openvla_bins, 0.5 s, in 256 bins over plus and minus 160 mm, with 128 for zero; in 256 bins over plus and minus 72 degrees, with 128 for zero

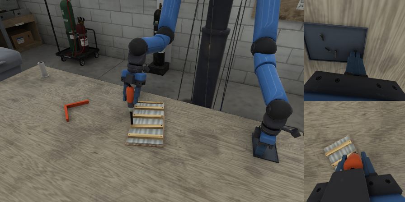R -93 -8 854, -17 95 27, -92 -25 29, 39. L 455 214 827, 0 82 58, -45 52 -73, 2. Base. Camera 665, 1 -82 -58

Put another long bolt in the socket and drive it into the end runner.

128 131 130 128 128 128 3 128 128 128 128 128 128 1 128 128 128
